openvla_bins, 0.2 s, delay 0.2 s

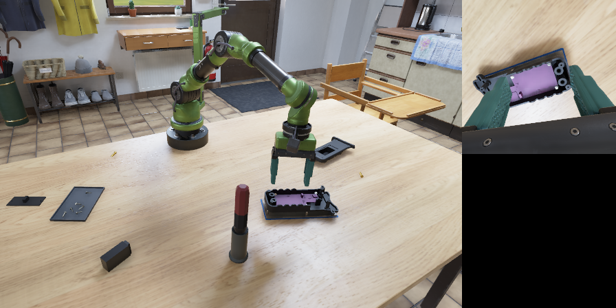R 154 65 763, -3 91 42, -100 -6 6, 75. Camera 584, 3 -86 -52

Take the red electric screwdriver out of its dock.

104 119 101 118 140 139 204
